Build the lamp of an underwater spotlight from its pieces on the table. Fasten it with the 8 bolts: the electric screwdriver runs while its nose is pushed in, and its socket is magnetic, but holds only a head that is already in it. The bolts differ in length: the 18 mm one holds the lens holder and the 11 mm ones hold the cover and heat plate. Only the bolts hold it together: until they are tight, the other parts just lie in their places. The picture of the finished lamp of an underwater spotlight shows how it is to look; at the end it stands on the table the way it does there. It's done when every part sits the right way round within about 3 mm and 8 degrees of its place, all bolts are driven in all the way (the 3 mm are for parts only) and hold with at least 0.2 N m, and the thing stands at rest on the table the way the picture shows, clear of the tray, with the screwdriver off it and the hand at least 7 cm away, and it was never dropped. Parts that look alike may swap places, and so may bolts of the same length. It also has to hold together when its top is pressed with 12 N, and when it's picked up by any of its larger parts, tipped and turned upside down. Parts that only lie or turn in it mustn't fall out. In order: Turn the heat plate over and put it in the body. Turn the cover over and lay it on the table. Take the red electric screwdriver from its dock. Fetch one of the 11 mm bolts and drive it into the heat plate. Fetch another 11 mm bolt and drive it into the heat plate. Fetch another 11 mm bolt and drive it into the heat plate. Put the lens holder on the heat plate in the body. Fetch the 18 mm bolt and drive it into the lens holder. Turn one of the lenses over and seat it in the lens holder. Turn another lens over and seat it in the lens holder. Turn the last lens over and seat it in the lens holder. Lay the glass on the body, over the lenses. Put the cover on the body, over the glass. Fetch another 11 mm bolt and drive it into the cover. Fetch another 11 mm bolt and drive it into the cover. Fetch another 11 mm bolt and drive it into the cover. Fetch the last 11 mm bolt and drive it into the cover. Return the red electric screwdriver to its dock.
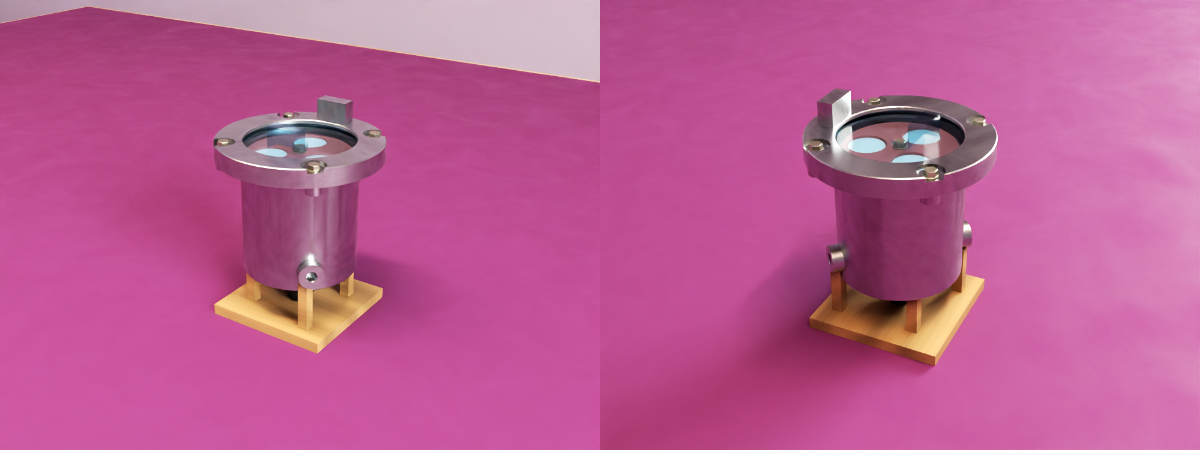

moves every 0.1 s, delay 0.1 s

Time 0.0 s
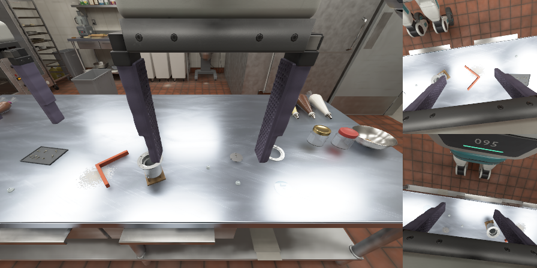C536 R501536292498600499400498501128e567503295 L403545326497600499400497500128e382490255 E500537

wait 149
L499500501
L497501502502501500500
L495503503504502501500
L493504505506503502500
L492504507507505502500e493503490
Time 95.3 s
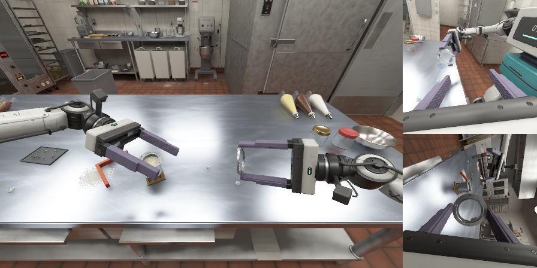C536 R525581329409520536495407537090e630561244 L481570319590524463472466410103e381533281 E500537

R474481477504499513500 L543506506495499486500
R482487487503499508500e491521496 L538504503496499490500
R488493496501499504500 L531501500497499493500
R494498499 L522501497
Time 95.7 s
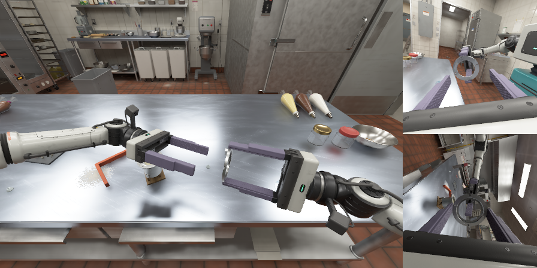C536 R513572319406500535512406532090e627570240 L501571322593502463466465413103e392543291 E500537

R498500500 L514501495
L510500495
L508500496
L505500499
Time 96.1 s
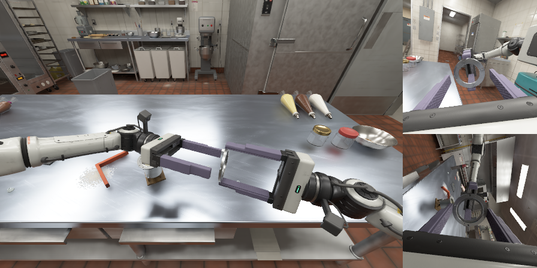C536 R512572319406498535513406532090e626571241 L508571320593499463465465413103e395546293 E500537

hold
hold
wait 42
L501500499
L504500499500500499500
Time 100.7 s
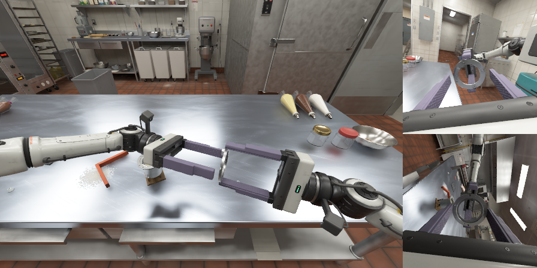C536 R512572319406499535513406532090e626571241 L510571320593499463465465413103e395546293 E500537

L506500499
L506501499499500500500
L505500499
L504500499
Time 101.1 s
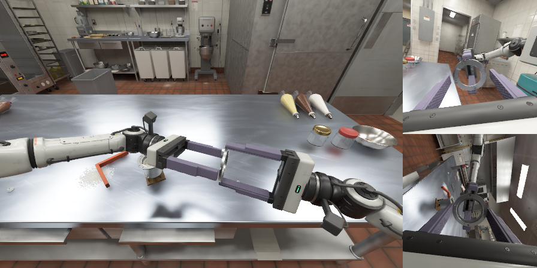C536 R512572319406499535513406532090e626571241 L512572319593498463465465413103e396547293 E500537

L503500499
hold
hold
L500500500500501500497
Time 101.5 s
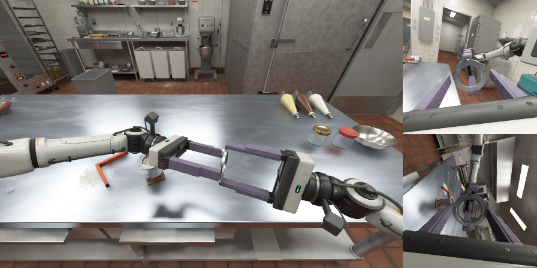C536 R512572319406499535513406532090e626571241 L513572319593498463465465413103e397547294 E500537

hold
hold
hold
L500500500500499500497
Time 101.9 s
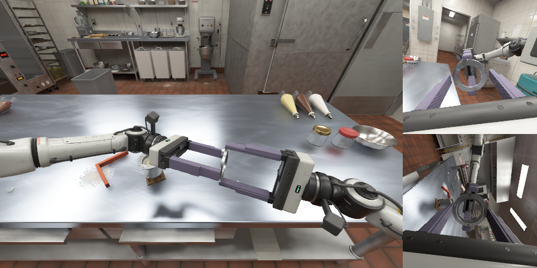C536 R512572319406499535513406532090e626571241 L513572319593498462464465414100e397547294 E500537

hold
L500500500500500500497
hold
L500500500500500500497
